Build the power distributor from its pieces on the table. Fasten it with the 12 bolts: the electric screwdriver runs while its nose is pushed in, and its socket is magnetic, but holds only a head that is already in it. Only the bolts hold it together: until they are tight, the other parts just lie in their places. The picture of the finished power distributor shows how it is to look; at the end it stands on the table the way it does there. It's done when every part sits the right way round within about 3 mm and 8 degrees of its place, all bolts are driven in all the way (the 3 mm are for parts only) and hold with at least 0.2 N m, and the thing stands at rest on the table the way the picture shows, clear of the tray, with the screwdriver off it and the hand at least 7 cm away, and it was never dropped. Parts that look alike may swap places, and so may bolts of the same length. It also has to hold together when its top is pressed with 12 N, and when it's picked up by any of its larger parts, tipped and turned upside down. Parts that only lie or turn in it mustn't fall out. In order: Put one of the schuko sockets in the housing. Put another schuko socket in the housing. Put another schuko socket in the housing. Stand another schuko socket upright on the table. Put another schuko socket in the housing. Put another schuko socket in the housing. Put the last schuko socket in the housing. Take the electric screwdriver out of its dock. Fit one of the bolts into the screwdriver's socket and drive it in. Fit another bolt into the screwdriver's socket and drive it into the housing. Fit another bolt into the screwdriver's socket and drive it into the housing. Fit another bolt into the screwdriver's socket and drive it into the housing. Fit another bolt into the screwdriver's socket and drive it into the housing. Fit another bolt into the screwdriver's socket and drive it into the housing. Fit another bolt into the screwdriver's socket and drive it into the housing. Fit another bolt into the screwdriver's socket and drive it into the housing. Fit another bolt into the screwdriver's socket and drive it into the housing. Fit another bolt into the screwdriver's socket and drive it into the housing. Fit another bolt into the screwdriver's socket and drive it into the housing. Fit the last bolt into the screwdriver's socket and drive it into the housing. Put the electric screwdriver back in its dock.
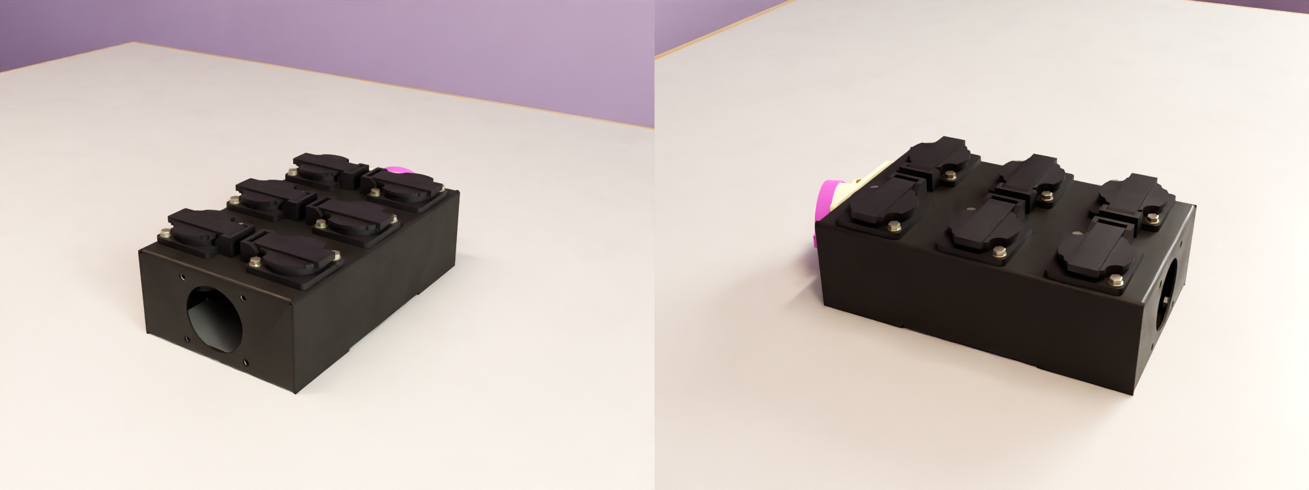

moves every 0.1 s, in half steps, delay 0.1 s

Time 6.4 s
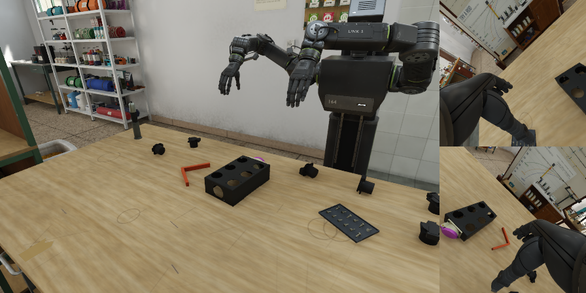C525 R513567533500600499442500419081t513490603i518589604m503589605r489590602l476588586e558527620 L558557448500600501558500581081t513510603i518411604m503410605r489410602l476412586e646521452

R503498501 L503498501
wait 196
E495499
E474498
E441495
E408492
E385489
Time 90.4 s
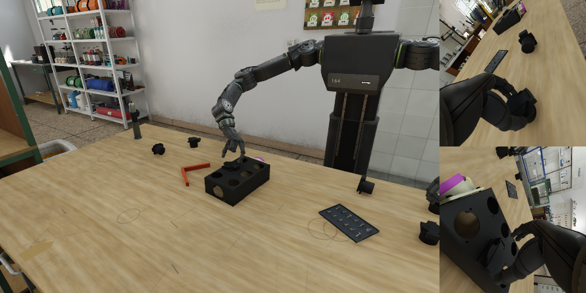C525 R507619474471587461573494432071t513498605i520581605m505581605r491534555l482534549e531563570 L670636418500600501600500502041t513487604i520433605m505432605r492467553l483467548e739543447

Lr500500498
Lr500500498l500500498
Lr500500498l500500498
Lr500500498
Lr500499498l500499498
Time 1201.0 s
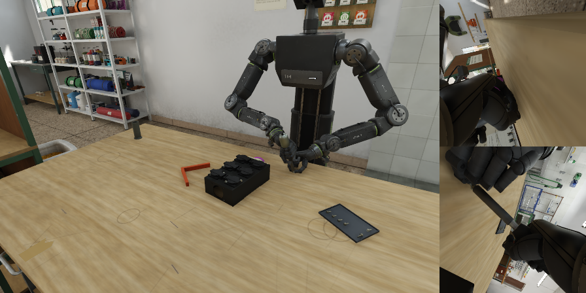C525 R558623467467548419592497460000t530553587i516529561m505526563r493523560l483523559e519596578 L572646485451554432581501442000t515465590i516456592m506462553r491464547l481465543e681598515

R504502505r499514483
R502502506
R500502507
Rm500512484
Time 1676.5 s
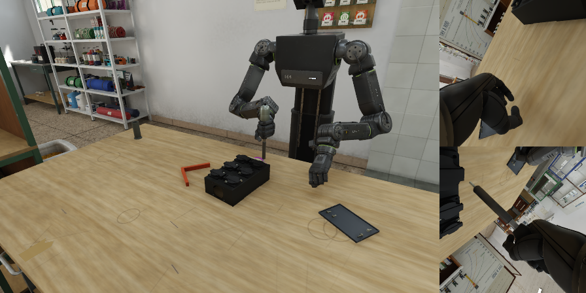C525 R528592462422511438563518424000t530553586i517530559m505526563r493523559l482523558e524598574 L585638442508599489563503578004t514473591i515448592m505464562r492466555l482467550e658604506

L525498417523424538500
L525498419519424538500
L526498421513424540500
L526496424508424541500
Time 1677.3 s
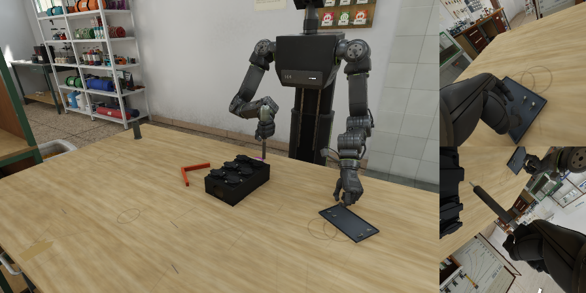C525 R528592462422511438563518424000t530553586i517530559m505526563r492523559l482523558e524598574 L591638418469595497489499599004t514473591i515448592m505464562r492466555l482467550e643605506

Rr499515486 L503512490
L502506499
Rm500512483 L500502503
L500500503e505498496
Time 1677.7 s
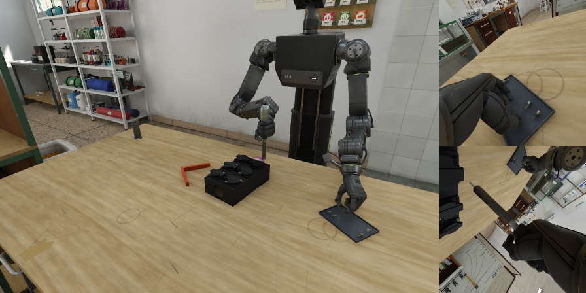C525 R528592462422511438563518424000t530553586i517530559m505526563r493523559l482523558e524598574 L591641416466594494482499598004t514473591i515448592m505464562r492466555l482467550e643605505

hold
hold
hold
hold
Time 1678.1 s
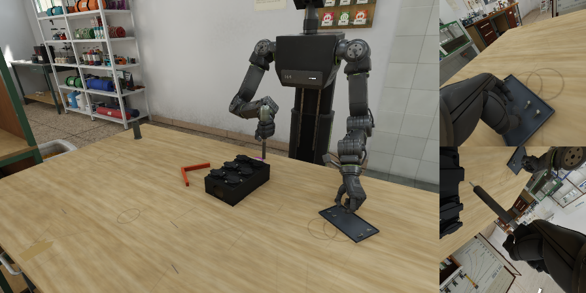C525 R528592462422511438563518424000t530553586i517530559m505526563r493523559l482523558e524598574 L591641416466594494482500598004t514473591i515448592m505464562r492466555l482467550e644605505

Rm499512483
hold
hold
Rr498515487
hold
Rm500512483
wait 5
Rm501512483
hold
Rr497515486
Ri499508489
hold
hold
Rm500512483
hold
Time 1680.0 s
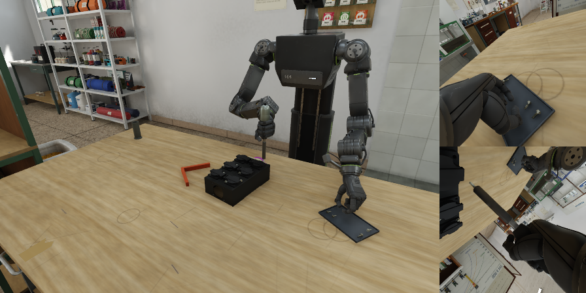C525 R528592462422511438563518424000t530554586i517530559m505526562r492523559l482523558e524598574 L591641416466594494482500598004t514473591i515448592m505464562r492466555l482467550e644605505

Rr499515486
Rl500512478
hold
hold
Ri500507488
Rm499513485l499511478
hold
hold
Rl499511478
hold
hold
hold
hold
Rl498511478
Rm500513486
hold
hold
hold
hold
Rl499512478
hold
Rr497515486
hold
hold
Rl499512478
hold
hold
Rr499515486
hold
Rm499513486
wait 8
Rm500513486
hold
hold
hold
hold
hold
Ri500507487
Rm500513487
hold
hold
hold
R500498500m500512485
R493498488500500507500
R484496472500502517500
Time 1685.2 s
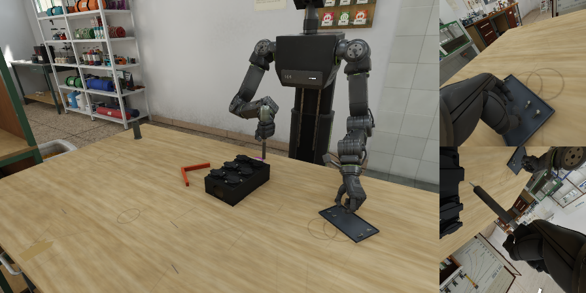C525 R527592461422509438563519424000t530553586i517530559m505527563r493523559l482523558e524598574 L591641416466594494482500598004t514473591i515448592m505464562r492466555l482467550e644605505

R477498459500502527500
R475502456500502530500r497514486
R482512469499502523500m500512484
R489522486
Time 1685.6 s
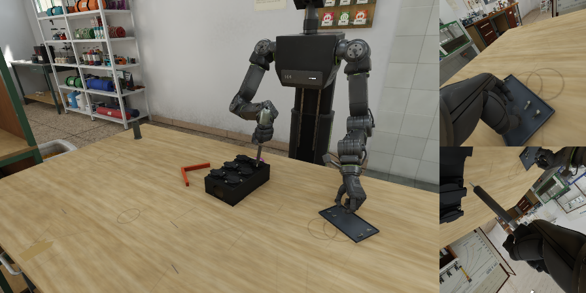C525 R523592454421498439558528424000t530553586i517530559m505527563r492523559l482523558e525596568 L591641416466594494482500598004t514473591i515448592m505464562r492466555l482467550e644605505

R496522498
R498514504
R500508503m500512484r499515486
R500504503502500499500
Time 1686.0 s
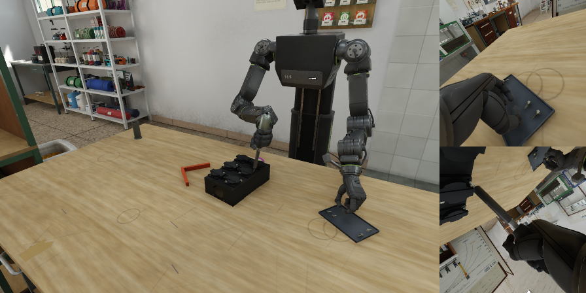C525 R523595453421496439557529423000t530553586i517530559m505527563r493523559l482523558e526597569 L591641416466594494482500598004t514473591i515448592m505464562r492466555l482467550e644605505

hold
hold
hold
Rm500512483
Ri500507488
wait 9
Rm500511483
hold
hold
hold
Rl499512478
hold
hold
hold
hold
hold
Rm500511482
hold
Rr497515486
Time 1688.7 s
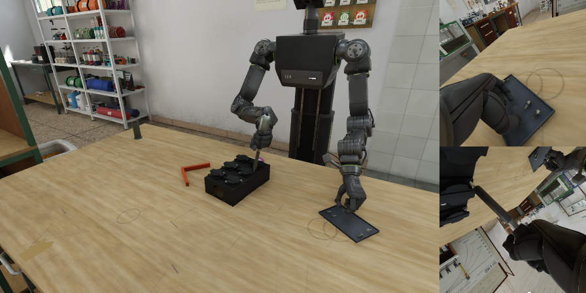C525 R523596453421496439557529423000t530553586i517530559m505526562r493523559l482523558e526597569 L591641416466594494482500598004t514473591i515448592m505464562r492466555l482467550e644605505

hold
hold
hold
Rm500513484r498515486
hold
Rm499513485
hold
Rr499515486
hold
hold
Rm500513485
hold
hold
Rm500513486
hold
hold
hold
Rm499513486
Rl499511478
hold
hold
hold
hold
hold
Rr498515487
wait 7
Rm500513487r498514486
hold
hold
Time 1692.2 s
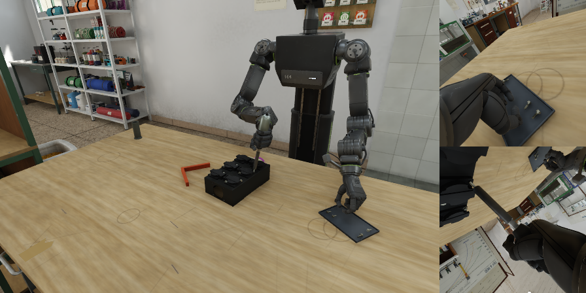C525 R523596453421496439557529423000t530553586i517530559m505527563r493523559l482523558e526597569 L591641416466594494482500598004t514473591i515448592m505464562r492466555l482467550e644605505

Rm500513486
hold
hold
Rm500512485
hold
hold
hold
Rm500512484
hold
hold
hold
hold
hold
hold
hold
Rm500512483
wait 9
Rm499512483
hold
hold
hold
R500498503
R500500503500500500500m500512483
R500502503
hold
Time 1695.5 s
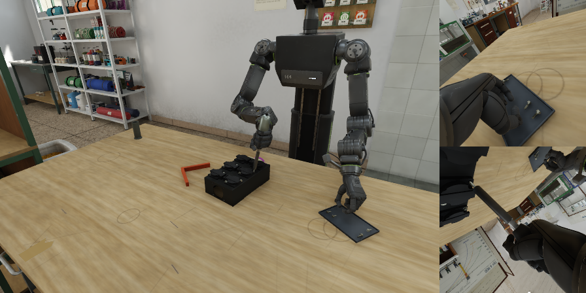C525 R523596453421496439557529423000t530553586i517530559m504526563r493523559l482523558e526597569 L591641416466594494482500598004t514473591i515448592m505464562r492466555l482467550e644605505

R501500502
R502500503
R504500502
R504500502
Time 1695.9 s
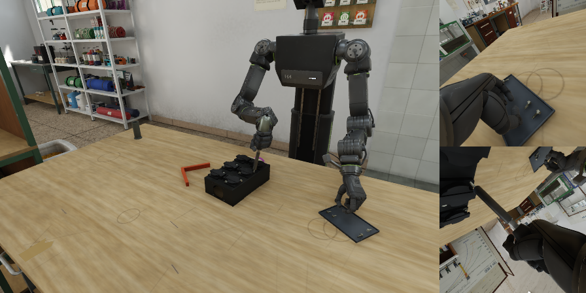C525 R523597453421496439557529423000t530553586i517530559m504526563r493523559l482523558e527597569 L591641416466594494482500598004t514473591i515448592m505464562r492466555l482467550e644605505

R504500502i499508489
hold
R500500503501500494500m501512482
R494502502500500490500
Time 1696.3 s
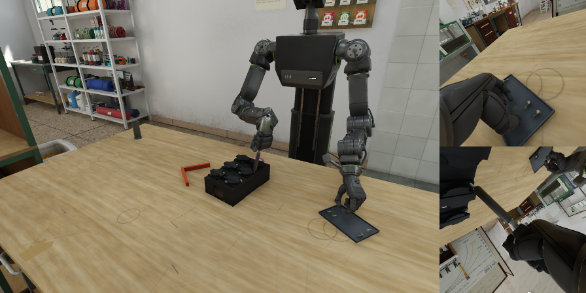C525 R523597453421496439557529423000t530553586i516530559m504526563r493523559l482523558e527597569 L591641416466594494482500598004t514473591i515448592m505464562r492466555l482467550e644605505

R484504502501498484500
R478506501502498479500
R476506501500498477500
R476500501500498477500m499513484
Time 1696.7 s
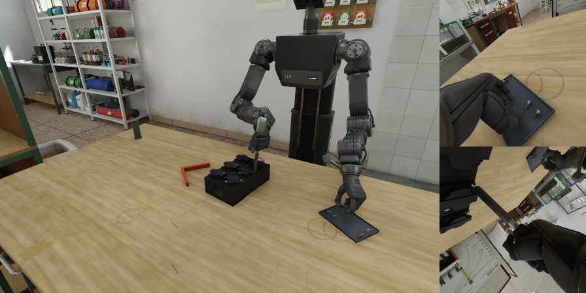C525 R519599453422505438561523424000t530553586i516530559m505525561r493523559l482523558e525596569 L591641416466594494482500598004t514473591i515448592m505464562r492466555l482467550e644605505

R480500503500498480500i500507488
R484500502501498484500m499513485
R490502503500500490500
hold
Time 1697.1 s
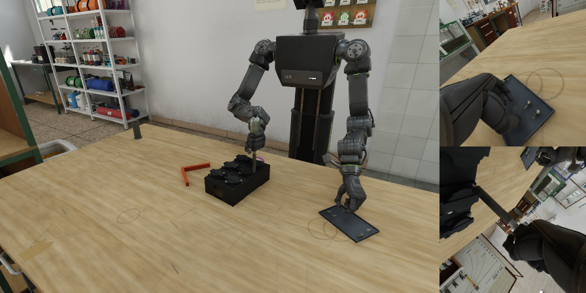C525 R517599453423512438563518425000t530553586i516530559m505525562r493523559l482523558e522595570 L591641416466594494482500598004t514473591i515448592m505464562r492466555l482467550e644605505

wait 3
Rm500513486
hold
hold
Re512506499
hold
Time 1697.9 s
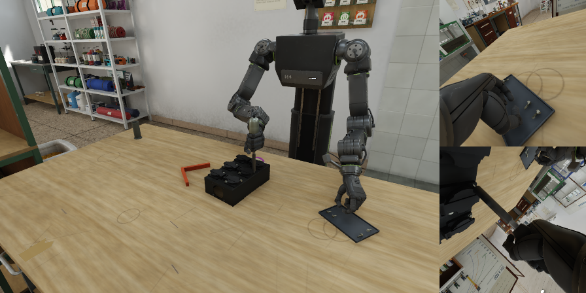C525 R517600453423512438563518425000t530553586i516530559m505526562r493523559l482523558e523596570 L591641416466594494482500598004t514473591i515448592m505464562r492466555l482467550e644605505

hold
hold
Rm499513486
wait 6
Rm500514487
hold
hold
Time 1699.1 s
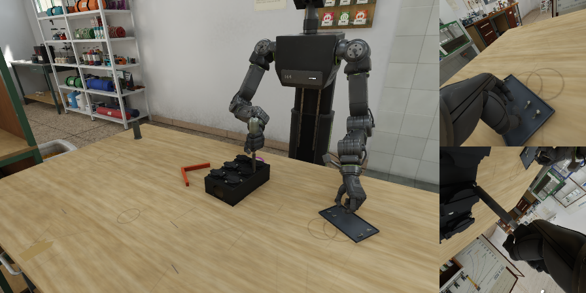C525 R517600453423512438563518425000t530553586i517530559m505526562r493523559l482523558e524596570 L591641416466594494482500598004t514473591i515448592m505464562r492466555l482467550e644605505

hold
hold
Rr499515486
hold
hold
hold
Ri501507488
hold
hold
Ri500507488
Rm499513486
Rr498514486
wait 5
Rr498514486
hold
hold
R501498502
R501502502
R500504503
R498508501m499514487
R498510501
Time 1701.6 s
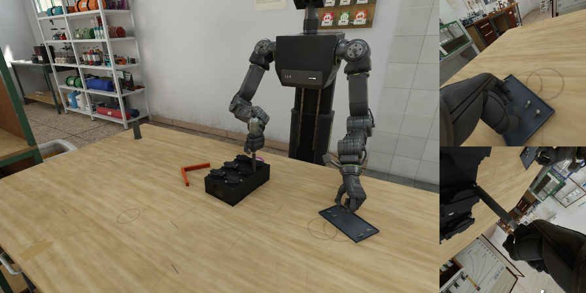C525 R517600453423512438564518425000t530553586i517530559m504526562r493523559l482523558e524596570 L591641416466594494482500598004t514473591i515448592m505464562r492466555l482467550e644605505

R498512501
R498510501
R498510501m500513485
hold
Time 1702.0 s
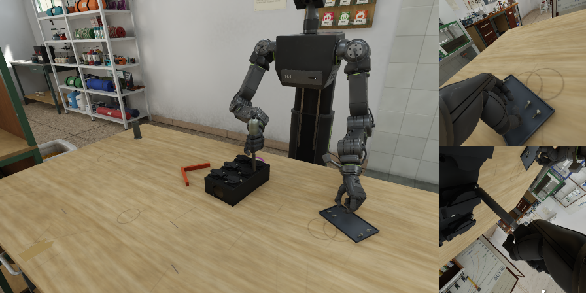C525 R517601453423513438564518425000t530553586i517530559m504527564r493523559l482523558e524596570 L591641416466594494482500598004t514473591i515448592m505464562r492466555l482467550e644605505

R498510501
Rm500512485
hold
R498510501m501512485
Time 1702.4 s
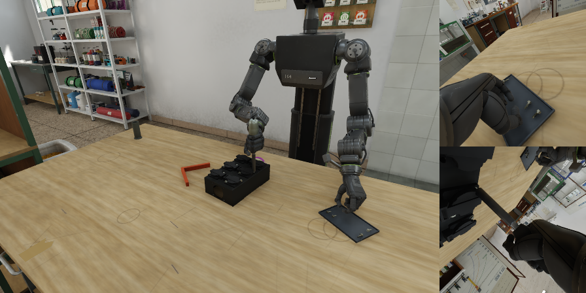C525 R517601453423513438564518425000t530553586i517530559m504527563r493523559l482523558e524596570 L591641416466594494482500598004t514473591i515448592m505464562r492466555l482467550e644605505

R498510501
hold
R498510501m500512484
hold
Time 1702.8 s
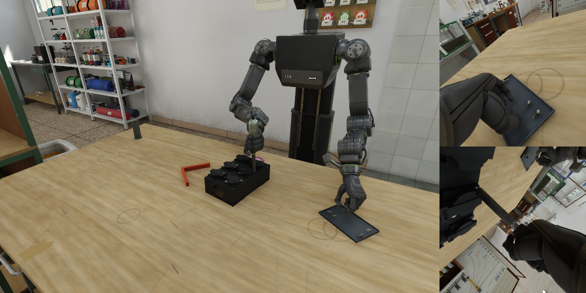C525 R517601453423513438564518425000t530553586i517530559m505527563r493523559l482523558e524596570 L591641416466594494482500598004t514473591i515448592m505464562r492466555l482467550e644605505

R498510501
hold
R498510501
hold
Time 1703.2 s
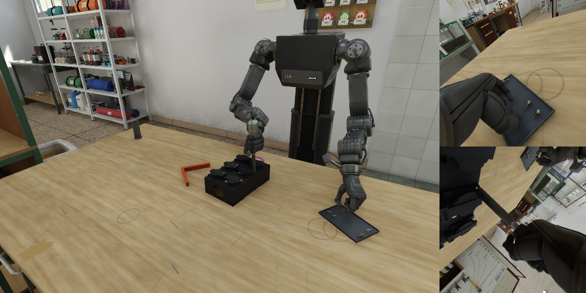C525 R517602453423514438564518425000t530553586i517530559m505527563r493523559l482523558e524596570 L591641416466594494482500598004t514473591i515448592m505464562r492466555l482467550e644605505

R500510503
Rm500512484
hold
R501510502
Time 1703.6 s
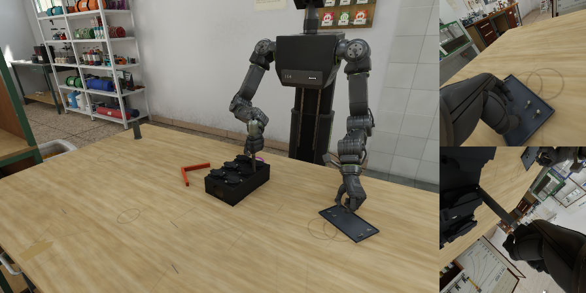C525 R517602453423513438564518425000t530553586i517530559m505527563r493523559l482523558e524596570 L591641416466594494482500598004t514473591i515448592m505464562r492466555l482467550e644605505

hold
Rm500512483
hold
hold
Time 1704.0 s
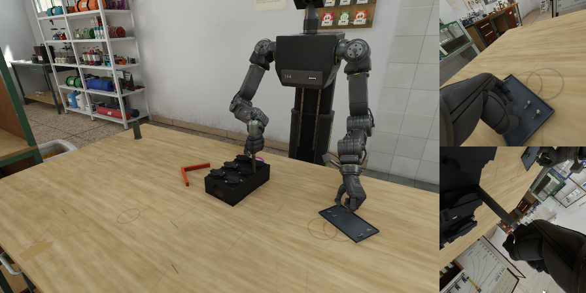C525 R517602453423513438564518425000t530553586i517530559m505526563r493523559l482523558e524596570 L591641416466594494482500598004t514473591i515448592m505464562r492466555l482467550e644605505

hold
hold
hold
hold
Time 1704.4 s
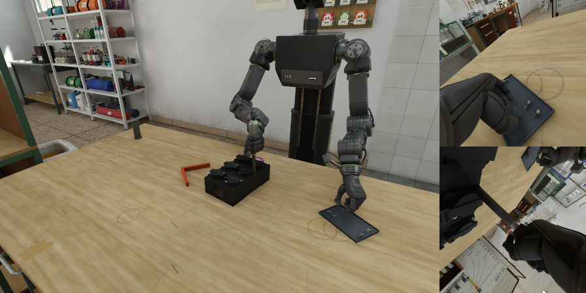C525 R517602453423513438564518425000t530553586i517530559m505526563r493523559l482523558e524596570 L591641416466594494482500598004t514473591i515448592m505464562r492466555l482467550e644605505

R500506503
hold
hold
R500504503
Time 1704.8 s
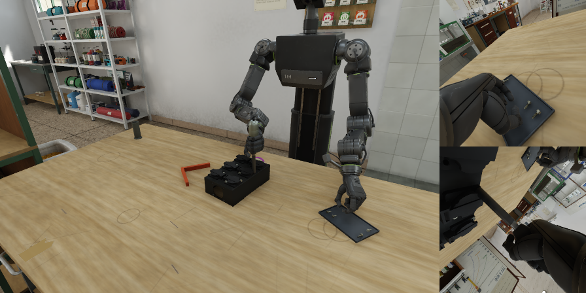C525 R517602453423513438564518425000t530553586i517530559m505526563r493523559l482523558e524596570 L591641416466594494482500598004t514473591i515448592m505464562r492466555l482467550e644605505

R501498504
R502496503
R502496503i500507488
R502496503
